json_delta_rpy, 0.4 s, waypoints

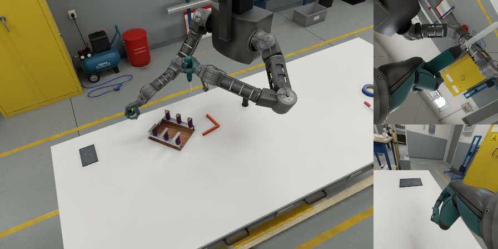R 687 -230 125, 36 18 -92, 58 -81 7, 0, tips 18 39 106, 19 52 108, 7 44 67, -10 42 59. L 449 -7 508, 63 -78 -2, 78 63 2, 0, tips 36 -63 103, 19 -36 71, 5 -34 70, -9 -32 63. Base. Camera 1159 1013 1340, -41 -57 -71, -76 65 -8

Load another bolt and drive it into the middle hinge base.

{"right": {"position": {"x": 7.5, "y": 23.3, "z": 0.2}, "rotation": {"roll": -0.1, "pitch": 0.0, "yaw": 2.3}, "thumb": {"thumb_x": 0.6, "thumb_y": 1.3, "thumb_z": -1.2}, "index": {"index_x": 0.0, "index_y": -1.8, "index_z": -1.7}, "middle": {"middle_x": -0.1, "middle_y": 0.0, "middle_z": -0.1}, "ring": {"ring_x": 0.0, "ring_y": 0.0, "ring_z": -0.1}}, "left": {"position": {"x": 0.6, "y": 0.4, "z": 1.3}, "rotation": {"roll": 0.2, "pitch": 0.4, "yaw": 0.4}, "thumb": {"thumb_x": -1.5, "thumb_y": -2.2, "thumb_z": -0.9}, "index": {"index_x": 1.4, "index_y": -8.9, "index_z": -14.0}, "middle": {"middle_x": 1.0, "middle_y": -11.0, "middle_z": -13.0}, "ring": {"ring_x": -1.0, "ring_y": -10.0, "ring_z": -8.0}}, "base": {"forward": -0.1, "left": 0.7, "turn_left": -1.9}}
